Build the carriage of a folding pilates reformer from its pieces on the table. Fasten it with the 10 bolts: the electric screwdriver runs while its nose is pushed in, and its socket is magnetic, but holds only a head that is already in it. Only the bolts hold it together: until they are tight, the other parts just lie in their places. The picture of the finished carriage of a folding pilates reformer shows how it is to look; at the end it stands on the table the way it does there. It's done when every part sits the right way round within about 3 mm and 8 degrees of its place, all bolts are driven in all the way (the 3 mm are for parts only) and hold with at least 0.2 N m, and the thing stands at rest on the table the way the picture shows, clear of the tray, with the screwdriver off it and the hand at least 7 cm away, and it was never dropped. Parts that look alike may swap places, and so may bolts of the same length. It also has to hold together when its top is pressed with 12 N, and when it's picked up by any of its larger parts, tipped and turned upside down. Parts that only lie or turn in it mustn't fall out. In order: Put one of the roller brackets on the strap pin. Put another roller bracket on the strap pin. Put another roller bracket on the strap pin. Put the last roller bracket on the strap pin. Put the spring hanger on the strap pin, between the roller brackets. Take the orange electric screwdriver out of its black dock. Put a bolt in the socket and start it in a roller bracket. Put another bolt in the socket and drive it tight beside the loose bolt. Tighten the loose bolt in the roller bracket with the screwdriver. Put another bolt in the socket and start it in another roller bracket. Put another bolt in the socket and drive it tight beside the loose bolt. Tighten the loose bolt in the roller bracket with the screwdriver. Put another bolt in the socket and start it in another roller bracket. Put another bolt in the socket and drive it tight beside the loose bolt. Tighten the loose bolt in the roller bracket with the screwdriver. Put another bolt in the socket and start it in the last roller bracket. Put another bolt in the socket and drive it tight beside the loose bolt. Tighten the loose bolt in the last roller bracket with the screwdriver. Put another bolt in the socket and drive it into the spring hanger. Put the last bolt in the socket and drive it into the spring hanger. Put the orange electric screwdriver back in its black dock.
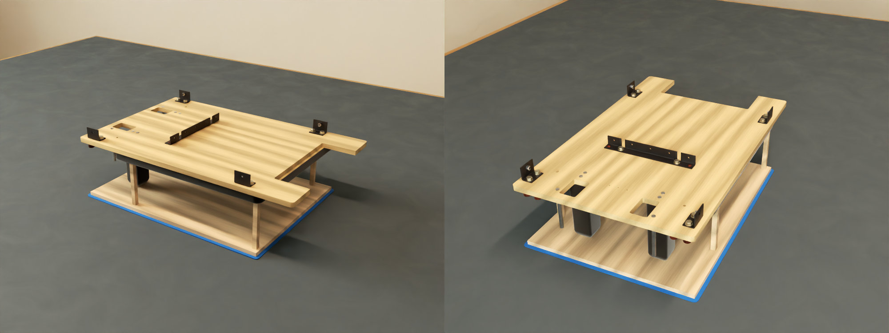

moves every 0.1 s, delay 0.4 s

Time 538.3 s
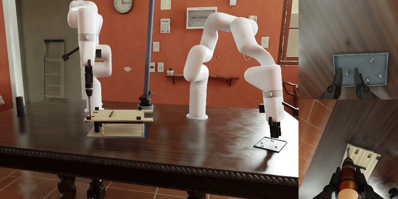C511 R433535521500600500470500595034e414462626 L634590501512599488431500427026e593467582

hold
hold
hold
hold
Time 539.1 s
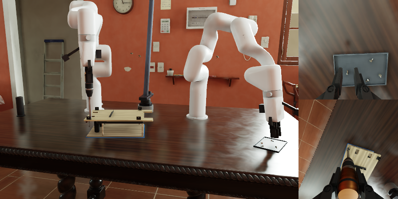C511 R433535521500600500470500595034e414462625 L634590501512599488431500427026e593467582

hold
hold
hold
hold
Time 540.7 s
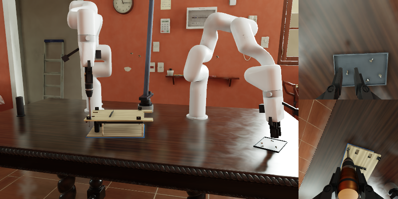C511 R433535521500600500470500595034e414462625 L634590501512599488431500427026e593467582

R500501501
R499501501
hold
R499501500
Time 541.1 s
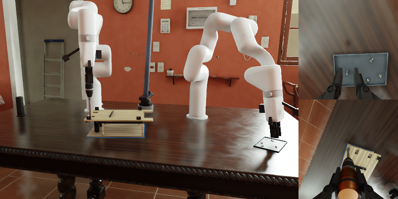C511 R433535521499600499470500595034e414462625 L634590501512599488431500427026e593467582

R499501500
R499500499
R500500499
hold
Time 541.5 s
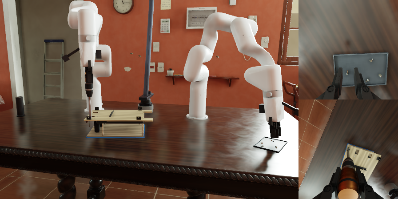C511 R433535521500600499470501595034e414462626 L634590501512599488431500427026e593467582

hold
hold
R500500501
hold
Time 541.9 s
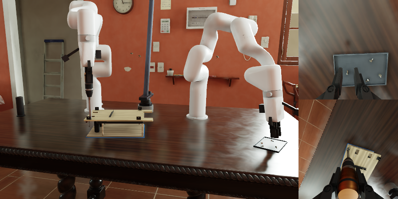C511 R433535521500600500470500595034e414462625 L634590501512599488431500427026e593467582

hold
hold
hold
hold
R500500500
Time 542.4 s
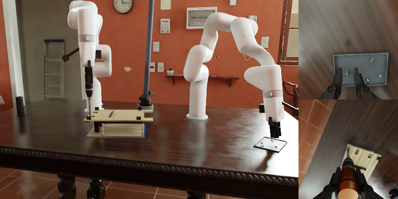C511 R433535521500600499470501595034e414462626 L634590501512599488431500427026e593467582

R500501500
R500503500
R500504500
R500505500
hold
R500505500
hold
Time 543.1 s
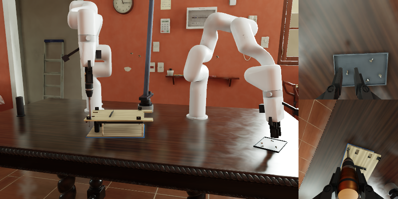C511 R433535521500600499470500595034e414462625 L634590501512599488431500427026e593467582

hold
R500505501
hold
hold
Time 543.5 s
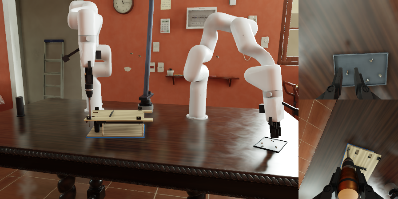C511 R433536521500600500470500595034e414462625 L634590501512599488431500427026e593467582

R500505500
hold
hold
R500505501
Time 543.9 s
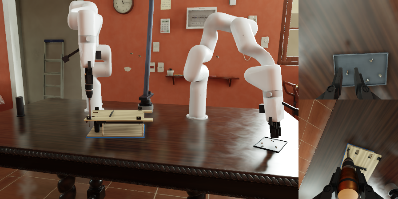C511 R433536521500600499470501595034e414462626 L634590501512599488431500427026e593467582

R500505501
R500505501
hold
hold
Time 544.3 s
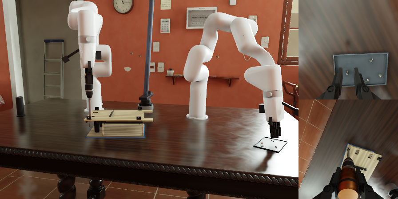C511 R433536521500600499470501595034e414462625 L634590501512599488431500427026e593467582

R500506501
hold
hold
hold
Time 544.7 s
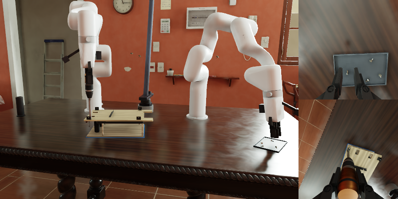C511 R433536521500600499469501595034e414462625 L634590501512599488431500427026e593467582

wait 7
R499501500
R499496500
R499489500
R500484501
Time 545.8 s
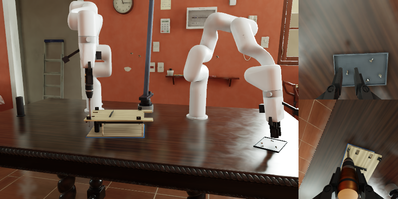C511 R433537521500600499470501595034e414462625 L634590501512599488431500427026e593467582

R503484501
R505491501
R505497501
hold
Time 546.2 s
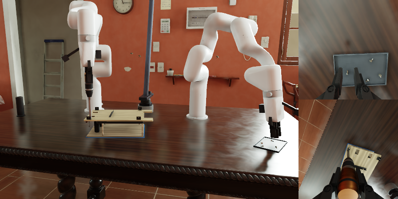C511 R433533521500600499470501595034e414462626 L634590501512599488431500427026e593467582

R502498500
hold
hold
hold
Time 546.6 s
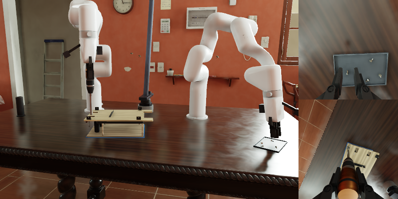C511 R434531521500600500470500595034e414462626 L634590501512599488431500427026e593467582

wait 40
L500500500500500500483
L501503500500501500500
L502507499500502500500
L502510500500502500500
L501509500
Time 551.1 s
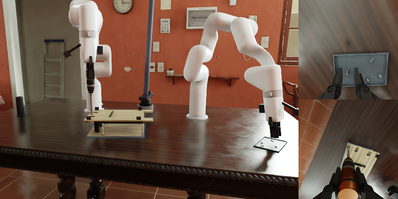C511 R434531521500600500470500595034e414462626 L634590501512599488431500427026e593467582

L500507501
hold
L500500499
hold
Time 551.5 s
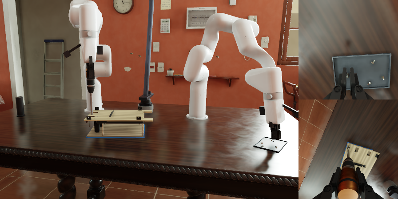C511 R434531521500600500470500595034e414462626 L635594501512599488430500429008e595468580

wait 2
L500501500
L500503500
L500504500
L500504500
L500504500
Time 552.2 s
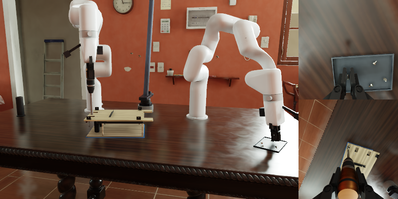C511 R434531521500600500470500595034e414462626 L634595501512599488430500429008e596468580

L500505501
L500500500
hold
hold
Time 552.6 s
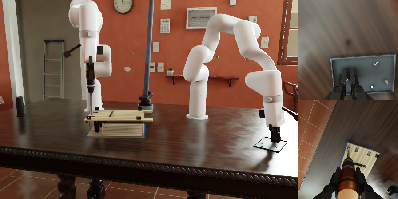C511 R434531521500600500470500595034e414462626 L634596501512599488430500429008e597469579

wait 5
L500501501
L500501502500500500492
hold
L500501501
hold
hold
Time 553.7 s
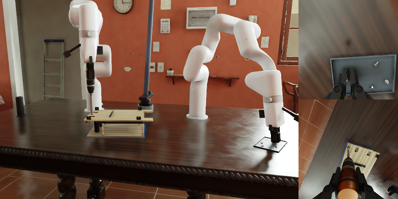C511 R434531521500600500470500595034e414462626 L634596501512599488430500429008e596469579

hold
hold
hold
hold
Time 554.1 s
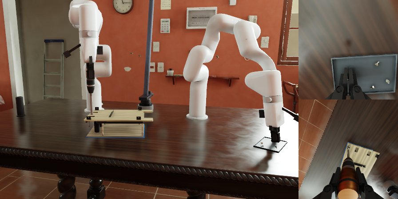C511 R434531521500600500470500595034e414462626 L635596501512599488430500429002e596469579

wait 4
R502495500 L500495500
R506490501500499500500 L499487500
R515488503500498500500 L495478500501500501500
R524493505500497500500 L487475504503500503500
R537497507500496500500 L476478508505499507500
R547498509500495500500 L468487512507498510500
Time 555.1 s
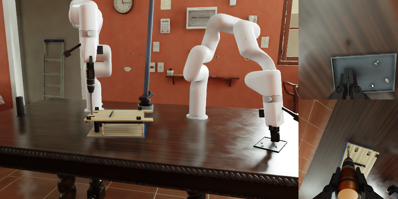C511 R435529521500600500470500595034e414462626 L634594501512599488430500429002e595468580

R556497509500494500500 L458493516509498513500
R557498508500493500500 L450495518510498515500
R556496508500493500500 L446494520511498516500
R556494509499494500500 L445494522511497516500
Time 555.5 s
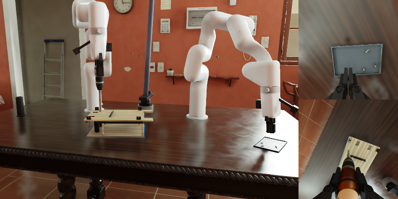C511 R450527524500600500464500593034e416462625 L626586505504600494431498428002e588464586

R557493510499494500500 L445493522511497516500
R555494511500493500500 L447494521512498516500
R553495511500493499500 L446495522512498517500
R553497511500493499500 L444495521512498516500
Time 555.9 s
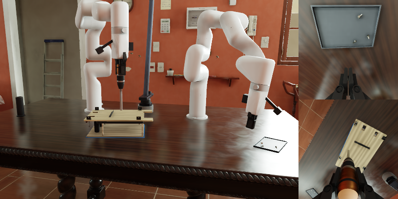C511 R473526527500600499456501590034e422464621 L604583513483598509434495425002e582462589

R548499510500494500500 L446495520512497516500
R543499509500495500500 L446496519512498516500
R539499509500496500500 L445496520513498516500
R531498506499497500500 L445494521513498515500
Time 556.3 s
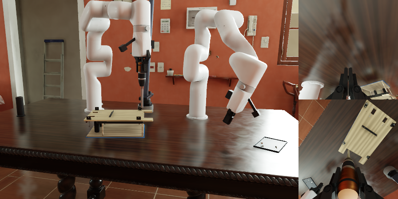C511 R496524531500600499447501585034e430468615 L582581523462590523438494422002e578461590

R523498503499497499500 L444493523513498515500
R517498502 L444492523512498516500e506502493
R509500501500499500500 L447492521512498515500
L453494519511498513500
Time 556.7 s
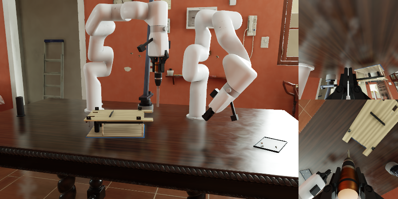C511 R512524534500600499442501582034e438474609 L560579531444574537441496419002e579462588

L460496514509499511500
L467497511508499509500
L476497507506499507500
L484498505504499505500
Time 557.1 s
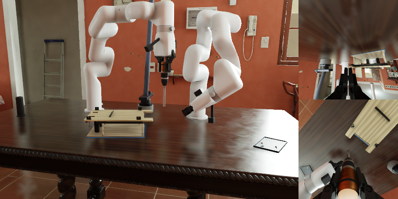C511 R517524535500600499440501580034e440476608 L538576540431555546444498417002e580463585

L492499502
L496499501
hold
L500500500
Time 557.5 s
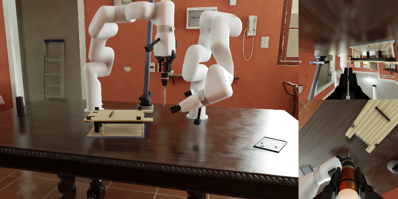C511 R517524535500600499440501580034e440476608 L528574544425543550445500417002e583465580

hold
hold
hold
hold
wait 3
